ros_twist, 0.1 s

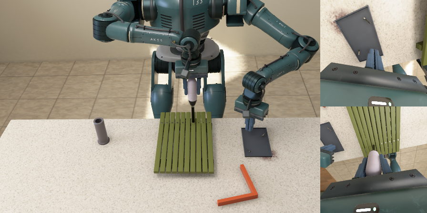R 411 45 194, 0 0 -100, 3 -100 0, 34. L 445 255 48, 0 0 -100, -52 -86 0, 2. Base. Camera 1444 103 988, -76 -13 -64, -10 99 -9

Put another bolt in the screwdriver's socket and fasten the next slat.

right_twist: {linear: {x: 0.000, y: 0.000, z: 0.000}, angular: {x: 0.00, y: 0.00, z: 0.00}}
right_gripper: {position: 0.000}
left_twist: {linear: {x: -0.003, y: -0.002, z: 0.034}, angular: {x: 0.00, y: 0.00, z: 0.00}}
left_gripper: {position: 0.000}
cmd_vel: {linear: {x: 0.000, y: 0.000}, angular: {z: 0.00}}
